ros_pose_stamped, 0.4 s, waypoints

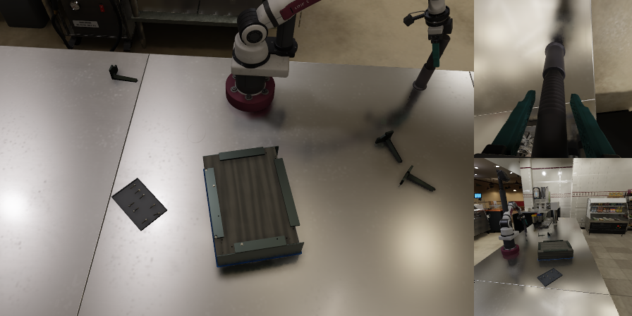R -81 609 139, 14 37 -92, -94 34 0, 52. Camera 981 36 1108, -54 -5 -84, -8 100 0
pose: {position: {x: -0.0809, y: 0.6089, z: 0.1388}, orientation: {x: -0.562, y: 0.803, z: 0.114, w: 0.164}}
gripper: {position: 0.0524}

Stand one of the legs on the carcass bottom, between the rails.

pose: {position: {x: -0.0829, y: 0.5754, z: 0.2027}, orientation: {x: -0.556, y: 0.808, z: 0.109, w: 0.158}}
